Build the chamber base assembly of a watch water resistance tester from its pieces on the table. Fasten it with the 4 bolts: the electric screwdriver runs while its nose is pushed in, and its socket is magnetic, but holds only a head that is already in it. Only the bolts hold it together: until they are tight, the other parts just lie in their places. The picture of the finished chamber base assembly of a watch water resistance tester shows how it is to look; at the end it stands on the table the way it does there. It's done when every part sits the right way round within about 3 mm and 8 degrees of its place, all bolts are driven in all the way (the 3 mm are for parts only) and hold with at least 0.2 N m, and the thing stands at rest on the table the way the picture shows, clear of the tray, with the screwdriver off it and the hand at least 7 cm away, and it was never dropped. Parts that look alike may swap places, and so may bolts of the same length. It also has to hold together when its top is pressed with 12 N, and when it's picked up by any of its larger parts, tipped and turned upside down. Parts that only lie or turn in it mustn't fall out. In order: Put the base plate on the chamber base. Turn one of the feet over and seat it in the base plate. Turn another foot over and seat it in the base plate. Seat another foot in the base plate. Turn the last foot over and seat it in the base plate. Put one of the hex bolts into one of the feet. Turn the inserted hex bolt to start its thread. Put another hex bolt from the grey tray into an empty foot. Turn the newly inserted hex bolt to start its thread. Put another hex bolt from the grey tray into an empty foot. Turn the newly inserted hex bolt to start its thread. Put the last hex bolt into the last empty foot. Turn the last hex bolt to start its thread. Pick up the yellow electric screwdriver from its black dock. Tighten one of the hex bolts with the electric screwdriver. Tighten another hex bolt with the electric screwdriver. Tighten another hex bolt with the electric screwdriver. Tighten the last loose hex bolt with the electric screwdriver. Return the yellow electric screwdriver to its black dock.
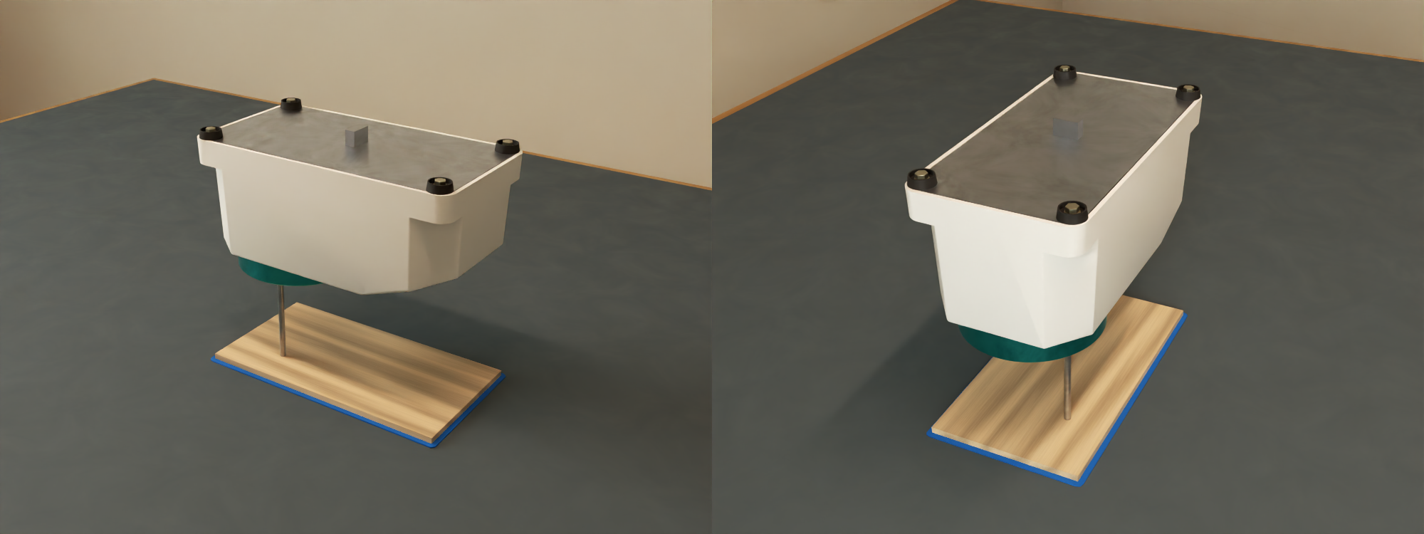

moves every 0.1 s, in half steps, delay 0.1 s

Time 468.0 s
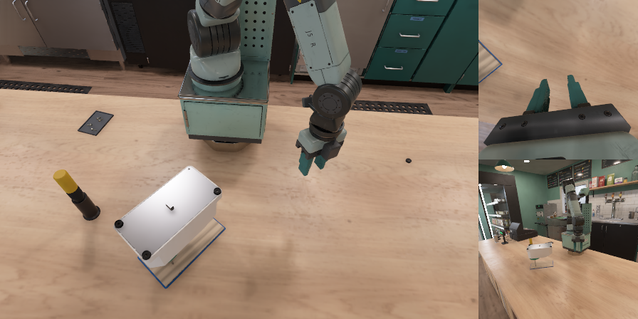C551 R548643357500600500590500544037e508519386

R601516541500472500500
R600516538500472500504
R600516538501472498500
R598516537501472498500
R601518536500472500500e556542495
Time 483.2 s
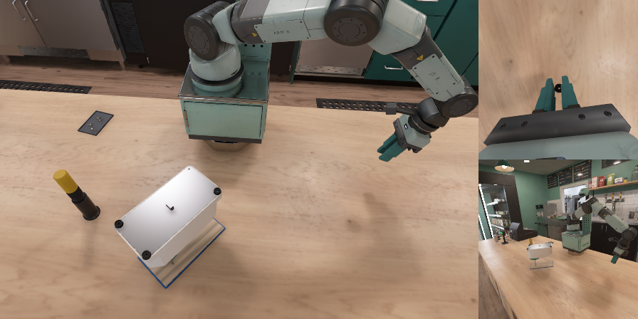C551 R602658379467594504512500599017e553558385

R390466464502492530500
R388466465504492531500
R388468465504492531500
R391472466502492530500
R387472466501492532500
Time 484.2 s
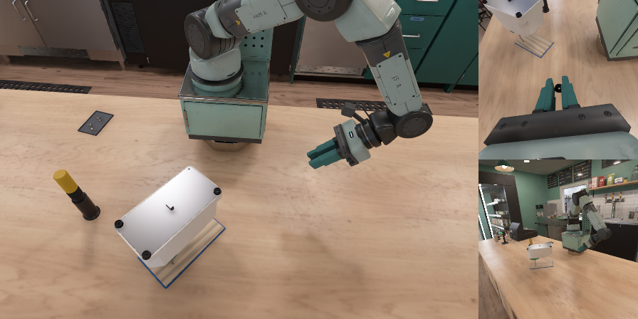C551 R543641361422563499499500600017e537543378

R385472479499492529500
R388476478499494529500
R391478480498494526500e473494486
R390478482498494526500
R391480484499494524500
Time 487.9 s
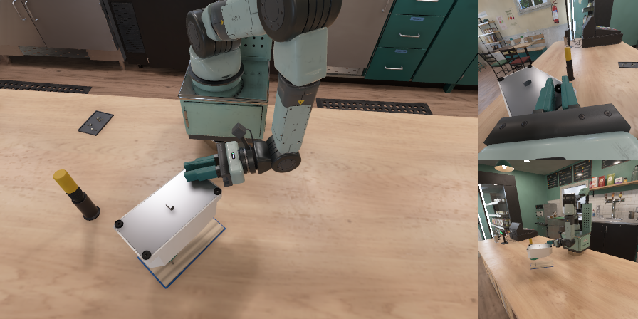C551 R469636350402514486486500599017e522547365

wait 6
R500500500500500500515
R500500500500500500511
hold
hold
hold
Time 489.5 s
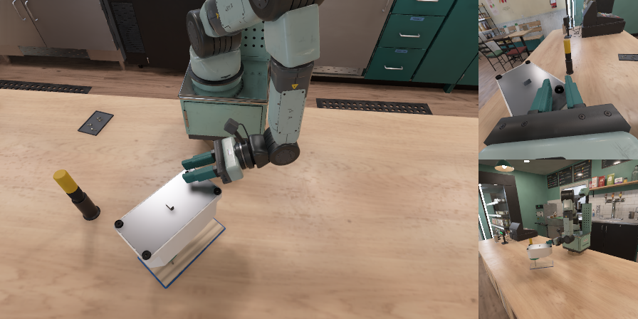C551 R468636350404526487486500599028e517540367

R498498499506500463500
R498500499506500463500
R497500501504500462500
R497500501504500462500
R498502499507500461500
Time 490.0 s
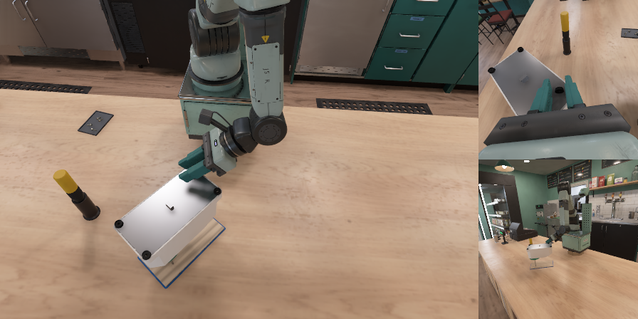C551 R467636350421560489486500599028e503524377

R498502499507500461500
R498502499504500462500
R498502499504500462500
R500504500506500463500
R500504500506500463500
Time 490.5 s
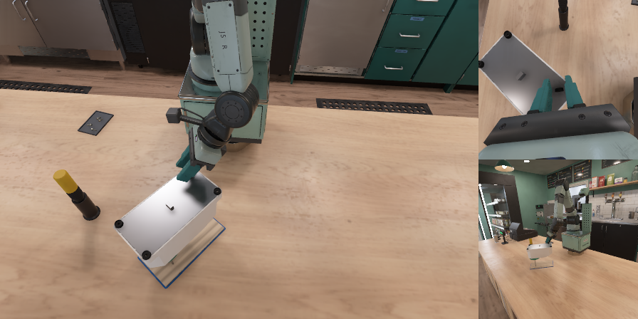C551 R466637349447584493486500599028e489515388

R500504500505500460500
R500504500505500460500
R500504500506500463500
R500506500506500463500
R500508500504500462500
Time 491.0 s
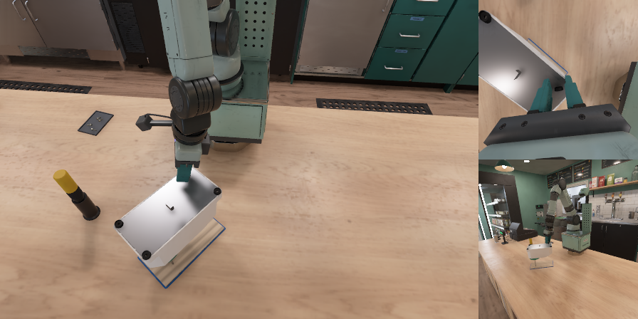C551 R467638350476597497486499599028e475512395

R500508500504500462500
R500506500505498464500
R500506500504498471500
R500504500502500479500
R503502499501500489500
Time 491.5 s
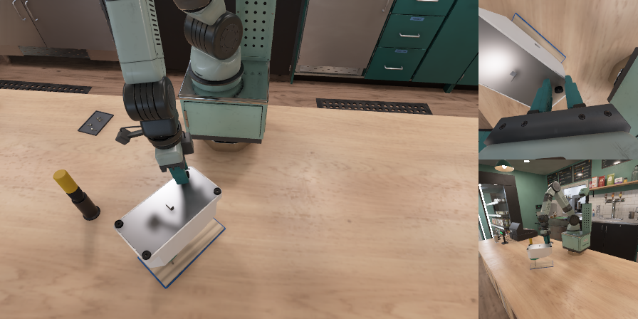C551 R467640350510599502486500599028e457515397

hold
R500500500501500498500
hold
hold
hold
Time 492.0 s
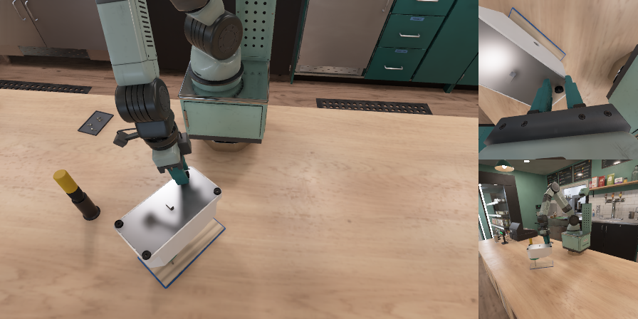C551 R467640350514599502486500599028e453516397

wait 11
R500500500500500500495
hold
R500500500500500500495
R500500500500500500495
hold
R500500500500500500495
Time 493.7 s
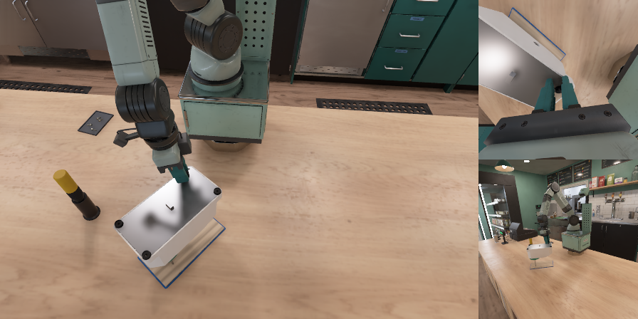C551 R467640349514599502486500599018e453516397

hold
R500500500500500500495
R500500500500500500504
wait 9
R499496502500500504500
R497490501498500508500
R496486500497500514500
R496486500498500521500
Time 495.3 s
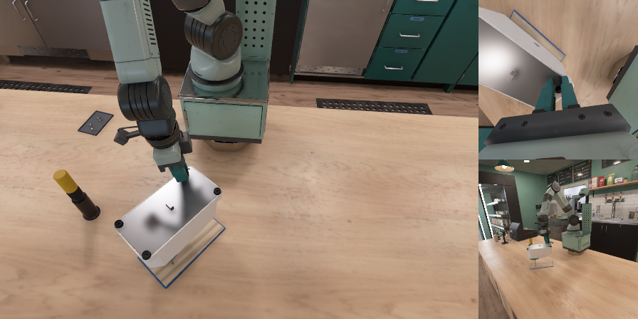C551 R467639350511599501486500599017e456515398

R497484501498500530500
R496486503495500536500
R498488504495500536500
R500490504495500536500
R502494505496500538500
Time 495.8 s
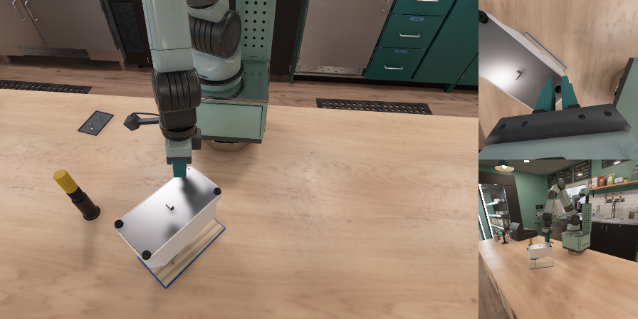C551 R466635350484599498486500599017e471511398

R501496507496502538500
R500496504494502537500
R500498504495500536500
R502498505495500536500
R500498504494500537500
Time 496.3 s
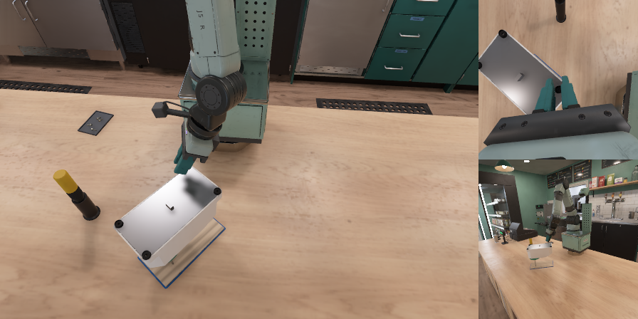C551 R466634351455589494486500599017e484511394

R500498504494502537500
R502498505495502536500
R502498505497500537500
R502498505497500537500
R502500505494500537500
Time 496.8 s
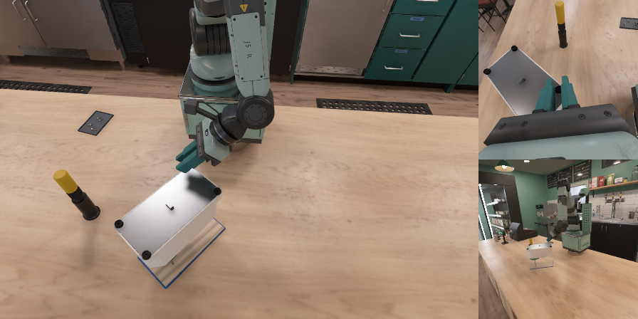C551 R466633352428568490487500599017e496518384

R503500504494500537500
R504500505495500536500
R506500505497500537500
R506500505496500538500
R506500505495502536500
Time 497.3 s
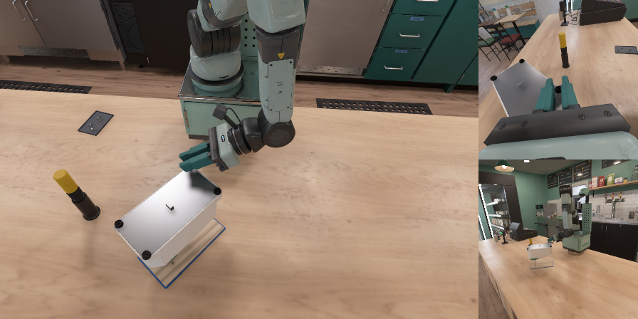C551 R467633354408536488487500599017e511531372

R506502505496502534500
R507504504497500528500
R505506503498500521500e526548480
R502506501499500515500
R500504500498500508500
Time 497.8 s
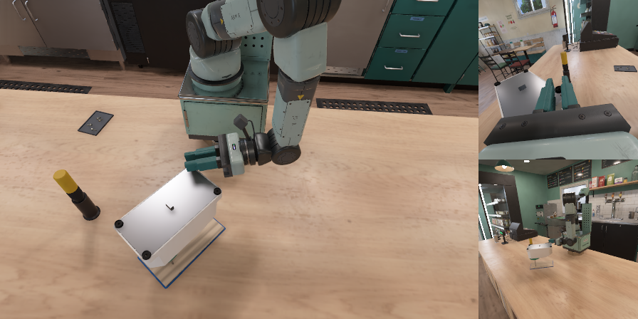C551 R469633355401511487487500599017e522547365

hold
hold
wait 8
R500502500
R500504500
R500508500
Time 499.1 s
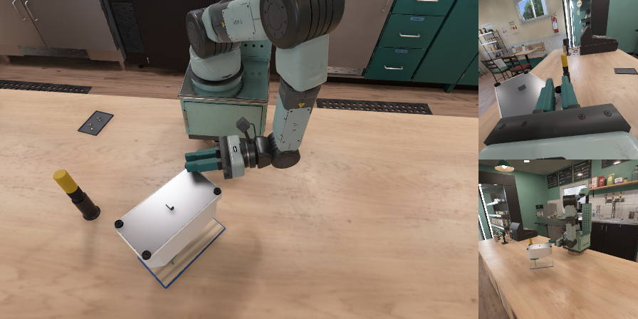C551 R469634355401505487487500599017e523550364

R500508500
R500508500
R500506500
R500506500
hold
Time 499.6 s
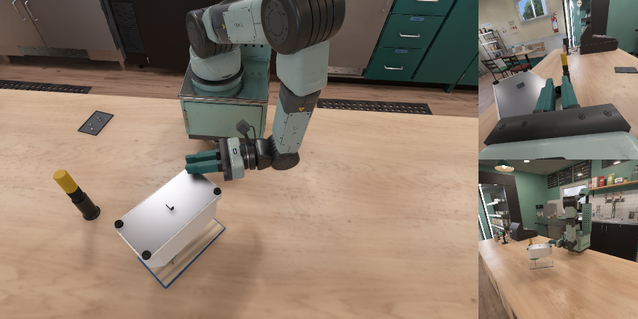C551 R469636355401505487487500599017e524551363

R499504502
R500504500
R500504500
R500500500
hold
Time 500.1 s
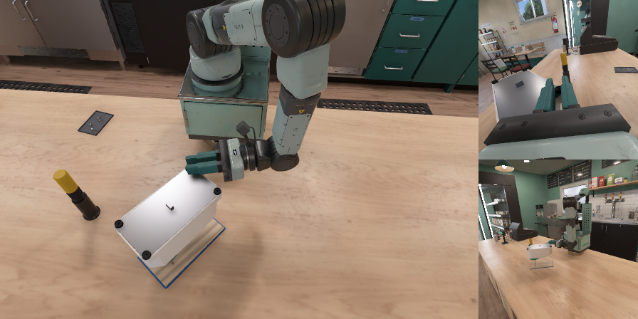C551 R469637355401505488487500599017e524553362

hold
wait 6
R500500500500500500515
R500500500500500500510
hold
hold
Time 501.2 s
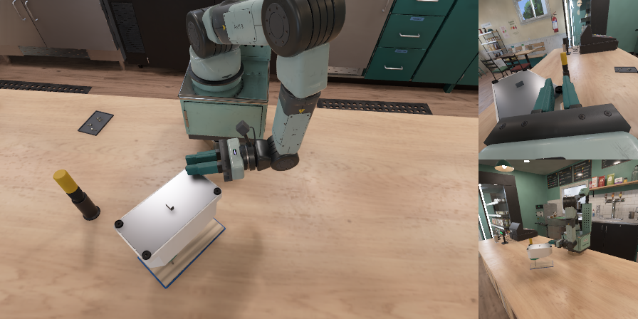C551 R469637355401505487487500599028e524552362

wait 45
R500498500
R500486500
R497468501501502498500
R483450502501508494500
R461438505501516489500
